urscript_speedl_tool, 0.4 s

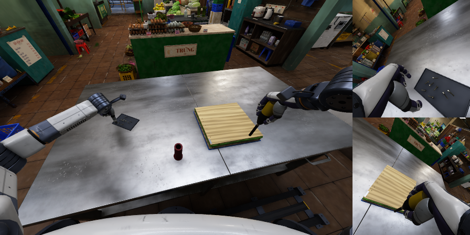R 333 329 301, 0 100 0, 0 0 100, 27, tips 16 24 124, 23 66 126, 6 66 125, -10 43 56, -22 42 51. L -386 533 483, -1 100 1, 61 1 -79, 46, tips 15 -4 124, 15 -86 122, 6 -43 74, -10 -40 66, -22 -39 59. Base. Head 0 48. Camera 597, 0 74 67, 100 0 0

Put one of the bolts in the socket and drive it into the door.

speedl(in_tool([0.000, 0.000, 0.000, 0.00, 0.00, 0.00]), a=5) # right
rq_move(222) # right
set_thumb([0.000, 0.000, 0.000]) # right
set_index([0.000, 0.000, 0.000]) # right
set_middle([0.000, 0.000, 0.000]) # right
set_ring([0.000, 0.000, 0.000]) # right
set_little([0.000, 0.000, 0.000]) # right
speedl(in_tool([-0.014, 0.010, 0.089, 0.01, 0.00, -0.06]), a=5) # left
rq_move(197) # left
set_thumb([0.002, -0.041, -0.038]) # left
set_index([0.005, 0.038, -0.017]) # left
set_middle([0.000, 0.000, 0.000]) # left
set_ring([0.000, 0.000, 0.000]) # left
set_little([0.000, 0.000, 0.000]) # left
set_base([0.000, 0.000, 0.000])
set_head([0.00, 0.00])
